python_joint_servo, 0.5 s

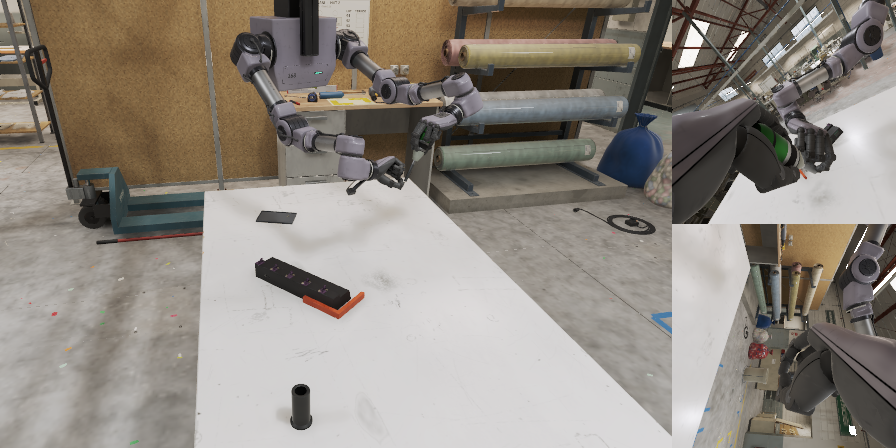R joints 43 -4 56 71 -88 -139, 648 -1 269, 55 66 -51, -65 72 24, 0, tips 15 40 108, 21 51 110, 5 44 67, -12 41 59, -27 39 54. L joints 64 -2 45 64 -101 -75, 650 50 382, -5 -43 -90, 7 90 -44, 29, tips 15 -20 124, 22 -64 125, 5 -64 124, -12 -43 56, -28 -40 51. Torso joints 563. Base. Camera 1629 -1036 831, -71 55 -45, 60 80 2
right.servo_j([0.756, -0.068, 0.973, 1.243, -1.529, -2.425])
right.gripper.move(0.000)
right.move_thumb(0.015, 0.040, 0.108)
right.move_index(0.021, 0.051, 0.110)
right.move_middle(0.005, 0.044, 0.067)
right.move_ring(-0.012, 0.041, 0.059)
right.move_little(-0.027, 0.039, 0.054)
left.servo_j([1.108, -0.039, 0.778, 1.115, -1.769, -1.302])
left.gripper.move(0.029)
left.move_thumb(0.015, -0.020, 0.124)
left.move_index(0.022, -0.064, 0.125)
left.move_middle(0.005, -0.064, 0.124)
left.move_ring(-0.012, -0.043, 0.056)
left.move_little(-0.028, -0.040, 0.051)
torso.move(0.563)
base.move(0.000, 0.000, 0.000)

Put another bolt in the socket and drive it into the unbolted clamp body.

right.servo_j([0.757, -0.074, 0.976, 1.238, -1.527, -2.420])
right.move_thumb(0.016, 0.044, 0.106)
right.move_index(0.021, 0.047, 0.108)
right.move_middle(0.005, 0.044, 0.068)
right.move_ring(-0.011, 0.041, 0.059)
left.servo_j([1.111, -0.038, 0.776, 1.115, -1.769, -1.301])
left.gripper.move(0.014)
left.move_thumb(0.018, -0.053, 0.114)
left.move_index(0.021, -0.044, 0.117)
left.move_middle(0.005, -0.046, 0.115)
left.move_little(-0.027, -0.040, 0.051)
